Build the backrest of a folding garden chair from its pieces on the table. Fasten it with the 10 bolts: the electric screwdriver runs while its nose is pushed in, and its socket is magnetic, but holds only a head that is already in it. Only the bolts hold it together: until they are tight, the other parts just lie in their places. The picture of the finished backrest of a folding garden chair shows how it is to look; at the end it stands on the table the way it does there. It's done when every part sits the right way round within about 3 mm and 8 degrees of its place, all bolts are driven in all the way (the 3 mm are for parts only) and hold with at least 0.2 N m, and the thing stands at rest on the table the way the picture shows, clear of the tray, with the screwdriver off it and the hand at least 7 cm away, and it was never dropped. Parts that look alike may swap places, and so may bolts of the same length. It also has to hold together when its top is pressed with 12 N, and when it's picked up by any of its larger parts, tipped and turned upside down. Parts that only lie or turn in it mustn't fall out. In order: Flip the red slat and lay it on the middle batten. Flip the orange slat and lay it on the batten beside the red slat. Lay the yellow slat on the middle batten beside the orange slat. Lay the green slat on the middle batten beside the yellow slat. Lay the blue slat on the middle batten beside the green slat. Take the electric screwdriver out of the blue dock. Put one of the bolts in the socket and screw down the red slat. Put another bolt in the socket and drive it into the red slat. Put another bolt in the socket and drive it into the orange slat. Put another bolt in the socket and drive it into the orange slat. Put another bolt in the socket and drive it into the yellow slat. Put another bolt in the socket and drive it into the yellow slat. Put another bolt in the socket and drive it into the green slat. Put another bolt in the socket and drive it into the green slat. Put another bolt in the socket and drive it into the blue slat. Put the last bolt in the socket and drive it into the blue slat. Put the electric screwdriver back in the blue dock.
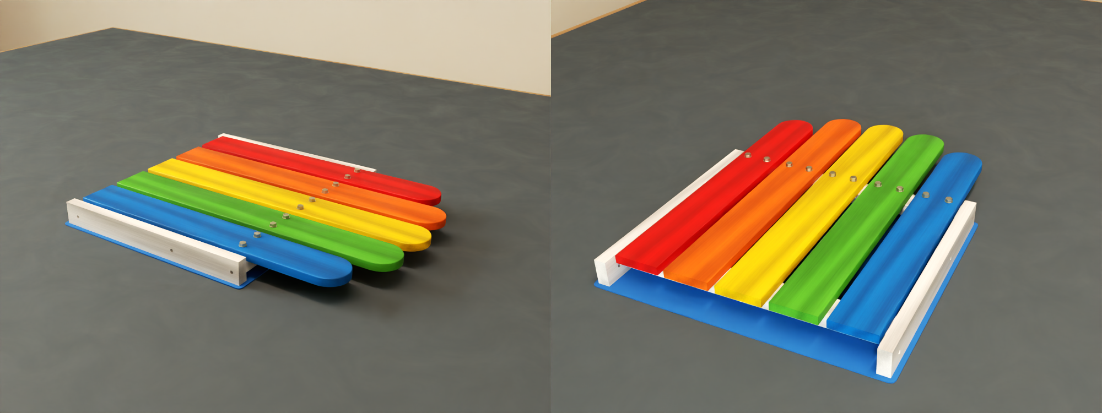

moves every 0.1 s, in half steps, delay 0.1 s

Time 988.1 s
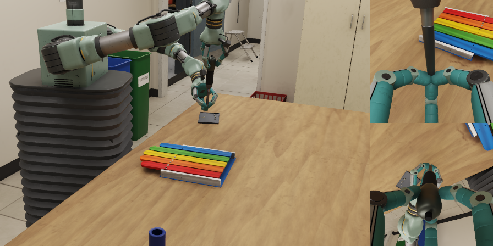C520 R530584658497597523400498495028t500475644i518509643m482510643e486545593 L529632670521550416418463457000t500507633i506496633m494496632e478584776

R497500493499528504500
R496498499499540509500t499516493 L497496498
R496496502499544509500t499516493
R495496507499546509500t499516493 Li493506493
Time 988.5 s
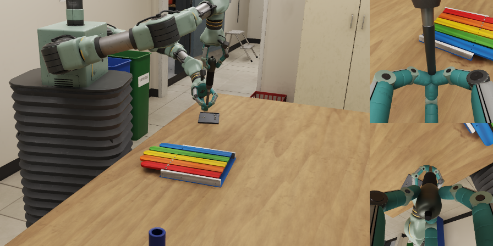C520 R530585658497597523401494512028t500474645i518509643m482510643e486545593 L529632670521550416418463457000t500507633i506496633m494496632e478584776

R495496507499546509500t499516493 Lt500496498m506503496
R494496505499544509500t499516493i487493494 Li492507492
R495494504499544509500t499516493 Lt500495497i491507491m507504495
R496496502499544509500t499516493 Lt500497498i493506493m505503497
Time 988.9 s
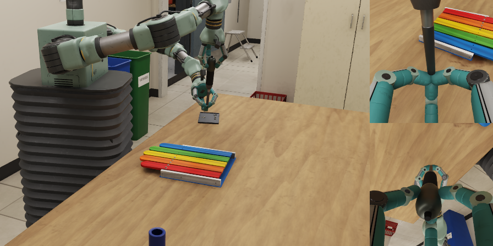C520 R530584659498597523409489540028t500474645i518509643m482510643e486546594 L529632670521550416418463457000t500507633i506496633m494496632e478584776

R497496500499546509500t499516492
R496498499500546510500t499516492
R496498499500544510500t499516492
R496498499499544509500t499516493
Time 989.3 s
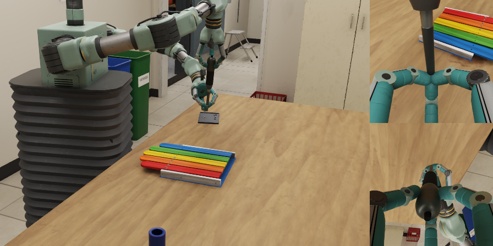C520 R530584660499597522424485564028t500474644i518509643m482510643e486546594 L529632670521550416418463457000t500507633i506496633m494496632e478584776

R498498499499544509500t499516493
R497498500499546509500t499516493
R498496499499544509500t499516493m515486489
R497496498498532506500t499516493
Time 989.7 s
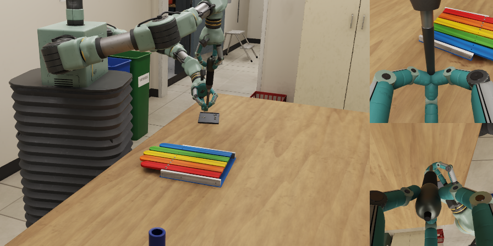C520 R530584660499598522446481582028t500474644i518509643m482510643e487547595 L529632670521550416418463457000t500507633i506496633m494496632e478584776

R497496498t499516493 L497496498
R497498498500506500500t499516493
R497496498t499516493
Rt499516493m516487489
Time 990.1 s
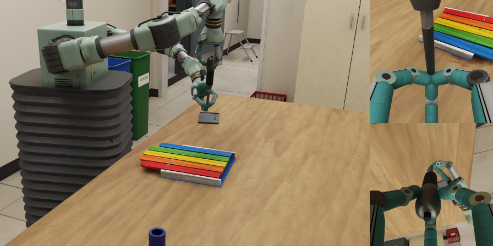C520 R530584660500598521456481588028t500474644i517509643m481509643e487547595 L529632670521550416418463457000t500507633i506496633m494496632e478584776

R497496498t499516493e490466503
Rt499516493
R497496498t499516493
Rt499516493
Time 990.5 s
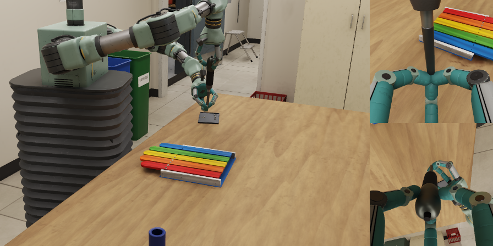C520 R530584660500598521456481588028t500474644i517509643m481509643e485542595 L529632670521550416418463457000t500507633i506496633m494496632e478584776

Rt499516493
Rt499517493 L498496496497500498500
R497496498t499517493 L498496496492500497500
Rt499516493 L496498495486500495500t500497499i494505495m504502498
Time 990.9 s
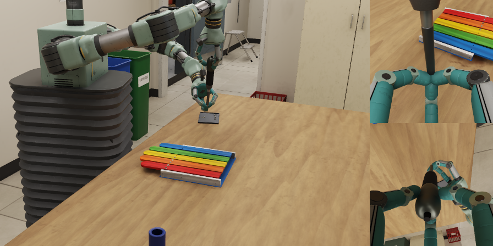C520 R530584660500598521456481588028t500474645i517509643m481509643e485542595 L529632670521548415417463458000t500507633i506496633m494496632e477586776

Rt499517493 L495498497483500496500i495504495m503502498
Rt499517493 L495498497481500496500i495504496
Rt499517493i489492494 L498498499482500497500i496504496m503502499
Rt499517493 L500498497485500497500
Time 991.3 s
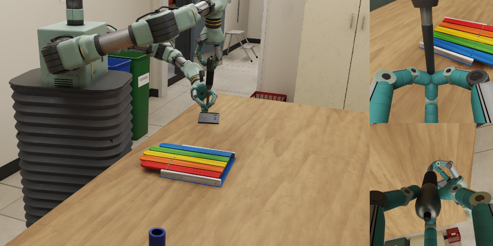C520 R530584660500598521456481588028t500474645i518509643m481509643e485542595 L529632669522538410417460462000t500507634i506496634m493496632e474594777

Rt499517493 L500500497m503501499
Rt499517493m516488490 L497504498i497502497
Rt499517492 L496512502
Rt499517492 L494522505502500501500
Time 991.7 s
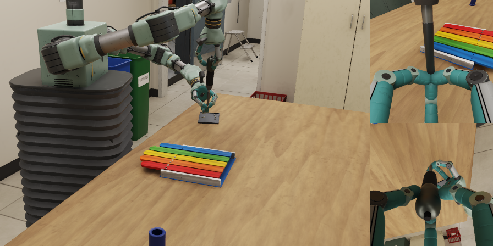C520 R530584660500598521456481588028t500474645i518509643m482509643e485542595 L530633669523535409416459464000t500507634i507496634m494496633e472598777

Rt499517492 L494530508504500501500
Rt499517492i488492493 L494530508
Rt499517492 L495524507504500501500t500497498
Rt499516492 L498512503m502502499
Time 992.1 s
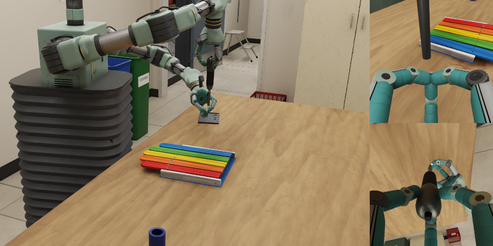C520 R530584660500598521456481588028t500474644i518509643m482509643e485542595 L529639671523537410416460463000t500507634i507495634m494496633e471601777

Rt499516492
Rt499516493
Rt499516493
Rt499516493
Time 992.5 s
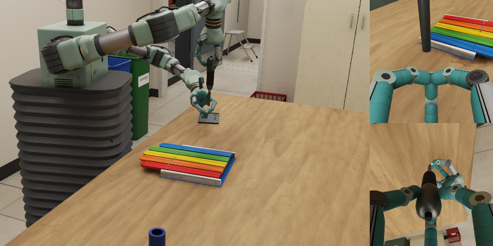C520 R530584660500598521456481588028t500474644i518509643m482510643e485542595 L529640672522537410416460463000t500507634i507495634m494496633e471601777

Rt499516493
Rt499516493
Rt499516493
Rt499516493
Rt499516493
Rt499516493
Rt499516493
Rt499516493
Rt499516493
Rt499516493
Rt499516493
Rt499516493
Rt499516493
Rt499516493
Rt499516493
Rt499516493
Rt499516493
Rt499516493
Rt499516493m516488490
Rt499516493
Rt499516493
Rt499516493
Rt499516493
Rt499516493
Rt499516493
Rt499516493
Rt499516493
Rt499516493
Rt499516493
Rt499516493
Rt499516493
Rt499516493
Rt499516493
Rt499516493
Rt499516493 L497496498503500500500t500496497i495503496m504503497
Rt499516493 L499490494507500500500t500495496i494504495m505503496
Rt499516493 L501484491513500502500
Rt499516493 L504476488519500504500
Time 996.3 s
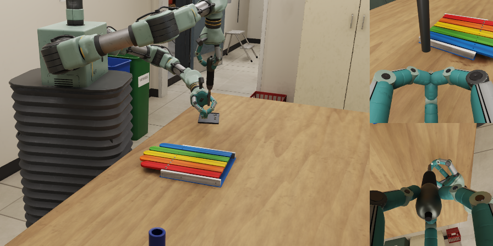C520 R530584660500598521456481588028t500474644i518509643m482510643e485542595 L529639671522539411417460462000t500507634i507495634m494496632e473598776

Rt499516493 L503472485523498506500e544416482
Rt499516493i487492493 L502470487523498506500
Rt499516493 L501472488518498506500
Rt499516494 L500478493
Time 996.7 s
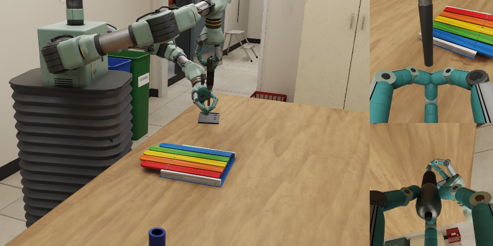C520 R530584660500598521456481588028t500474644i518509643m482510643e485542595 L530636669521550416418462457000t500507634i507495634m494496632e478586774

Rt499516494 L497482493506500502500
Rt499516493 L495486497
Rt499516493 L495490497
R497496498t499516493 L497494498
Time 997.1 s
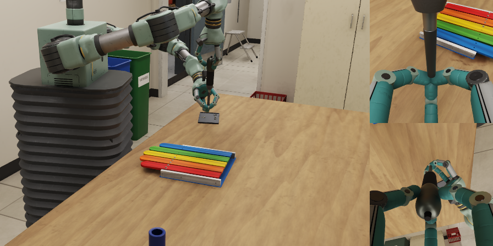C520 R530584660500598521456481588028t500474645i518509643m482509643e485542595 L530633669521554419419463455000t500507634i507495634m494496632e481580773

Rt499516493
Rt499516493
Rt499516493
Rt499516493
Rt499517493
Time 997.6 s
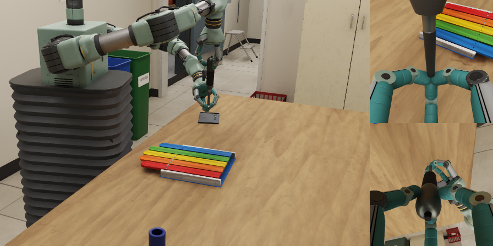C520 R530584660500598521456481588028t500474645i518509643m482510643e485542595 L531633669521555419419463455000t500507634i507495634m494496632e481580773

Rt499517493
Rt499516493
Rt499516493
Rt499516493
R495498497t499516493
R497500493t499516493
R499502492t499516493
R498502489t499517492
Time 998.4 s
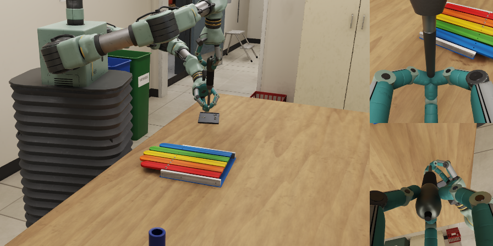C520 R530585659500598521456481588028t500474645i518509643m482510643e485542594 L531633669521555419419463455000t500507634i507495634m494496632e481580773

R498502489t499517492
R497500490501490498500t499517492
R497498493501474496500t499516492
R495498497500462493500t499516493
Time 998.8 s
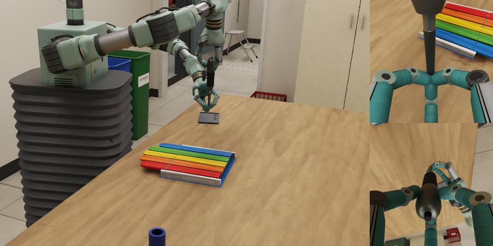C520 R530585658500598521454481587028t500474645i518509643m482510643e485543593 L531633669521555419419463455000t500507633i506495634m494496632e481580773

R496498499500456490500t499516493 Lm505503497
R493498503500454490500t499516493
R495498504501454491500t499516493
R494496501501454491500t499516493
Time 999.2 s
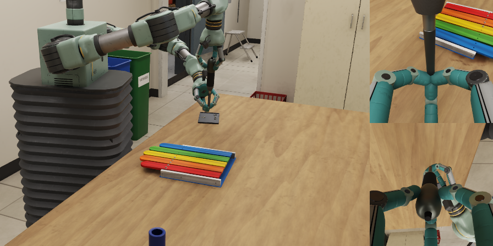C520 R530585658499598521430484570028t500474644i518509643m482510643e485542593 L531633669521555419419463455000t500507633i506495634m494496632e481580773

R496498499501456491500t499516493
R496498499500456490500t499516493
R496498499500456490500t499516493
R496498499500454490500t499516493 Li494505495
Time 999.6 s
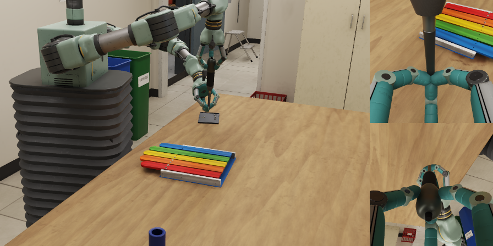C520 R530585659499598521413489548028t500474644i518509643m482510643e485541594 L531633669521555419419463455000t500507633i506495634m494496632e481580773

R495498497501454491500t499516493 Lt500494496i493505494m506504496
R495498497501454491500t499516493 Li492506494m507504496
R496498495501456491500t499516493 Lt500494495i492506493m507504495
R497500498501456491500t499516493 Lt500495496i494504495m505503497
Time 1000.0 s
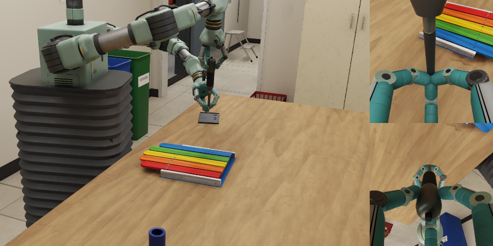C520 R530585659499598521403493525028t500474644i518509643m482510643e485541594 L531633669521555419419463455000t500507634i506495634m494496632e481580773

R497500498501456491500t499516493
R497500498500464493500t499516493
Rt499516492
Rt499516492
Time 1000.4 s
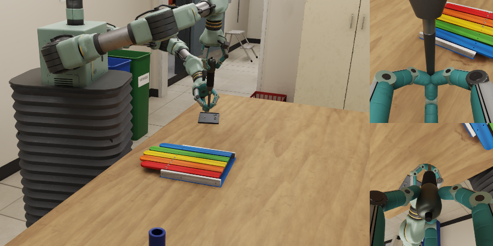C520 R530586658498598521400499497028t500474644i518509643m482510643e485540594 L531633669521555419419463455000t500507634i506495634m494496632e481580773

Rt499516493
Rt499516493
Rt499516493e495488507
Rt499516493
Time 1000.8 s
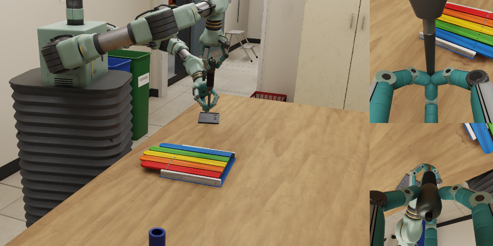C520 R530586658498598521400499496028t500475644i518509643m482510643e484540594 L531633669521554419419463455000t500507634i506495634m494496632e481581773

Rt499516493
Rt499516493
Rt499516493
Rt499516493 L497496498497500498500
Rt499516493 L497496498494500498500
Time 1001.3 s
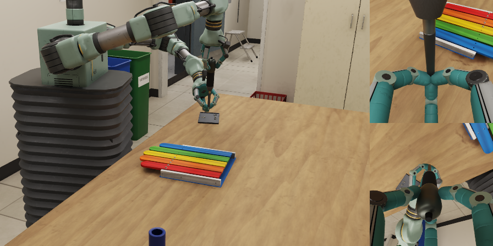C520 R530586658498598521400499496028t500475644i518509643m482510643e484538594 L531633669521554419419463455000t500507634i506495634m494496632e480581773

Rt499516493 L495498497488500496500t500496497
Rt499516493 L496498495483500496500i496504496m504503498
Rt499516493m516488490 L496498495481502496500m504502498
Rt499516493i488491492 L498496496481502496500t500497497m503502498
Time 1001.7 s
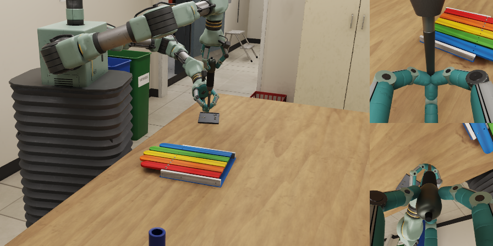C520 R530586658498598521400499496028t500475644i518509643m482510643e484538594 L530633668522547415418462458000t500507634i506495634m493496632e478588775

Rt499516493 L498496499485500497500t500497498i497503497
Rt499516493 L498498499491500496500
Rt499516493 L497502500m503502499
Rt499516493 L494510501498500499500
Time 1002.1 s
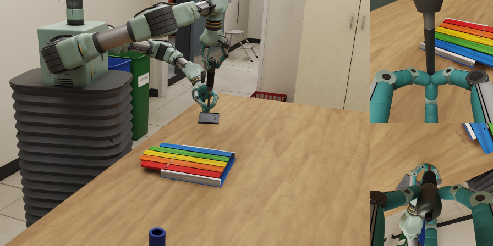C520 R530586658498598521400499496028t500475644i518509643m482510643e484538594 L531633668522539411417460462000t500507634i506495634m493496632e475594775

Rt499516493m516488490 L495520504502500501500
Rt499516493 L495528507503500502500
R497492498t499516493 L496528509506500502500
Rt499516493i487492493 L496524509
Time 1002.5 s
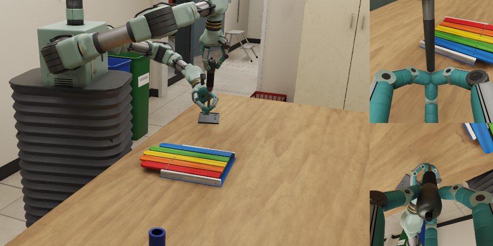C520 R530586658498598521400499496028t500475644i518509643m482510643e484538594 L530637669522540411417460461000t500507634i507496634m493496633e474596775

Rt499516493 L497514505
Rt499516493 L496506502503500500500
Rt499516493
Rt499516493
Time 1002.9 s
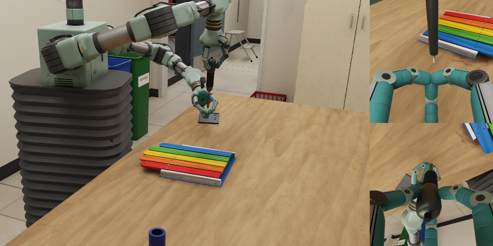C520 R530586658498598521400499496028t500475644i518509643m482510643e484538594 L530640671522542412417460461000t500507634i507496634m493496633e474597775

Rt499516493
Rt499516493
Rt499516493
Rt499516493
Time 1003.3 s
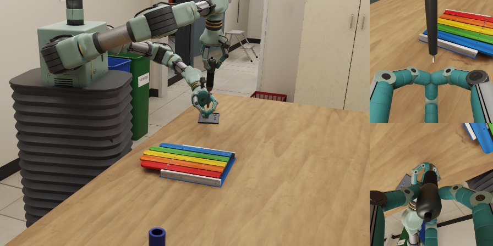C520 R530586658498598521400499496028t500475644i518509643m482510643e484538594 L530640671522542412417461461000t500507634i507496634m493496633e474597775

Rt499516493
Rt499516493
Rt499516493
Rt499516493
Rt499516493m516487490
Rt499516493
Rt499516493
Rt499516493
Rt499516493
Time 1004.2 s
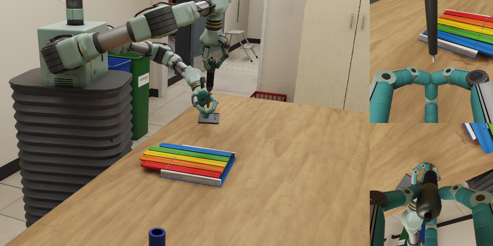C520 R530586658498598521400499496028t500475644i518509643m482510643e484538594 L530640671522542412417461461000t500507634i507496634m493496633e474597775

Rt499516493
Rt499516493
Rt499516493i487493493
Rt499516493
Rt499516493
Rt499516493
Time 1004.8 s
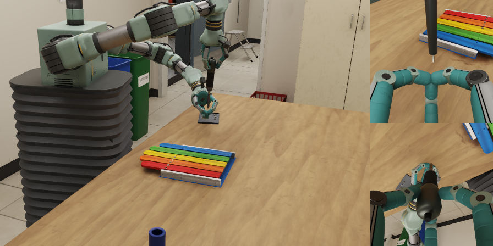C520 R530586658498598521400499496028t500475644i518510643m482510643e484538594 L530640671522542412417461461000t500507634i507496634m493496633e474597775

Rt499516493
Rt499516493
Rt499516493
Rt499516493
Rt499516493
Rt499516493
Rt499516493
Rt499516493
Rt499516493
Rt499516493
Rt499516493
Rt499516493
Rt499516493
Rt499516493
Rt499516493m517487489
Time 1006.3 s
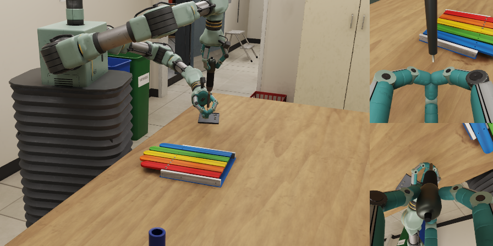C520 R530586658498598521400499496028t500475644i518510643m482510643e484538594 L530640671522542412417461461000t500507634i507496634m493496633e474597775

Rt499516493
Rt499516493 Lt500496497i495503496m504502497
Rt499516493 L495494507t500492494i490506492m509505493
R495496497t499516493 L494492513499500502500t500490492i488508489m512507490
R491496489t499516493i488492494 L490486515500498510500t500494495i492505493m508505494
R483496476t499516493 L483484507499496522500t500500498i498501497m502501498
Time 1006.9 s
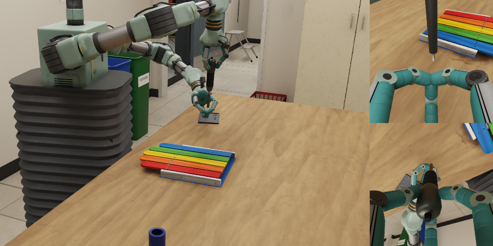C520 R530586658498598521400499496028t500475644i518510643m482510643e484538593 L530639672522542412417460461000t500506633i505497633m494496632e473596777

R474496457500498500500t499516493 L476476488501494540500t500513501i510494500m491495500
R465498438498496499500t499516493 L470474466500490559500t500504500i504498500m497498501e537454479
R455502419t499516493 L463474434504486581500t500510500i509494501m491495501
R448506404498496499500t499516493 L460476408506482598500t500503500i504498501m497498501
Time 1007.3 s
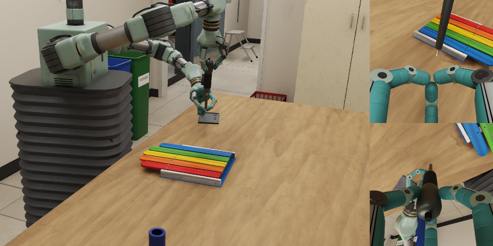C520 R526586651498598520400499494028t500475644i518509643m482510643e481538582 L526636670514547413433439457009t500513633i511494632m489494632e478588774

R443510398498496499500t499516493 L458482389511478609500t500512501i510494500m490494500
R443514398t499516493 L457488384516474612500t500503500i503498500m497498500
R441520397497496500500t499516493 L459498382524472611500t500509501i508495500m491495500
R441528397497496500500t499516493 L459504382531470608500t500511500i511494501m489494501e570464361
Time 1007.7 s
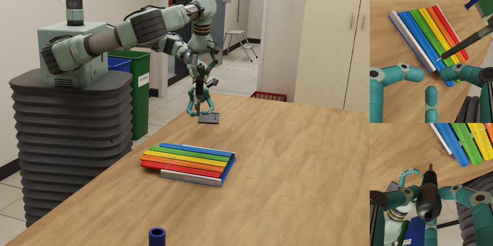C520 R517588635499598519400501493028t500475644i518509643m482510643e476539568 L519634653494554416481417448026t500522634i518490633m482490633e489582762

R441536399496496499500t499516493 L460512383536472602500
R444542403t499516493 L460516388535472592500
R448548411497498500500t499516493 L461522396531476574500
R454548420497498500500t499516493m517488489 L462520412527482556500
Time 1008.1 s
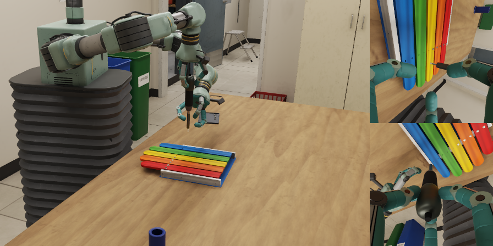C520 R506596615499599517400501491028t500475644i518509643m482510643e464544546 L511637630469559425547441434049t500532634i528484634m472484634e501577732

R461542438497496500500t499516493 L467516432517488534500
R469538454t499516493 L472514450509494519500e507506439
R478530472t499516493 L479510468
R488526486t499516493 L485504480
